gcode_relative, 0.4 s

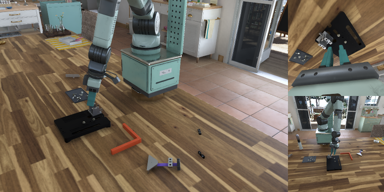R 376 84 109, 21 -14 -97, 54 84 0, 23. Camera 705 935 613, -51 -71 -47, -81 58 1

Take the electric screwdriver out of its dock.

G91 G1 X9.0 Y-81.2 Z36.4 A-0.6 B2.3 C-6.4 S33.8
